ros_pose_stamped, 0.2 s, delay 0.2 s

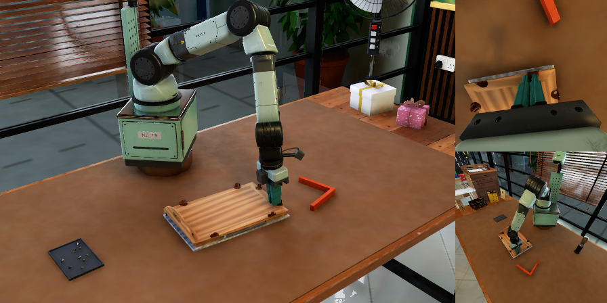R 407 -257 40, 8 7 -99, 62 -79 0, 6. Camera 485 -1601 875, -14 88 -45, 99 15 -2
pose: {position: {x: 0.4072, y: -0.2572, z: 0.0398}, orientation: {x: -0.944, y: -0.326, z: -0.050, w: 0.019}}
gripper: {position: 0.0061}

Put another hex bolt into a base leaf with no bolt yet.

pose: {position: {x: 0.4073, y: -0.2573, z: 0.0361}, orientation: {x: -0.944, y: -0.326, z: -0.050, w: 0.019}}
gripper: {position: 0.0036}
